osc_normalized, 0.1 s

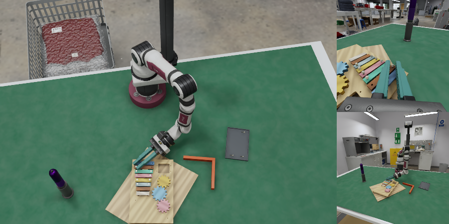R 366 -88 49, 45 -84 -28, -89 -46 -6, 13. Camera 978 -49 1504, -50 7 -87, 16 99 -1

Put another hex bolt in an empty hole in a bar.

[0.000, 0.000, 0.018, 0.000, 0.000, 0.000, 0.47]
